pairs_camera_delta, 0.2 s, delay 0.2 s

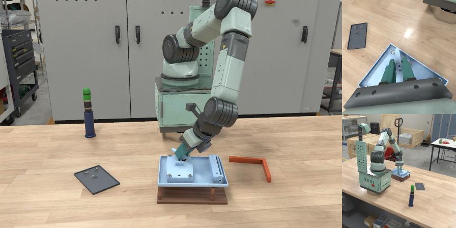R 37 124 1006, -44 58 69, 72 -24 66, 21. Camera 573, 1 -94 -35

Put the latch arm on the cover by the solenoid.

position x=-2 y=+1 z=+3 rotation rx=+0.0 ry=-0.2 rz=-0.8 grip=-21
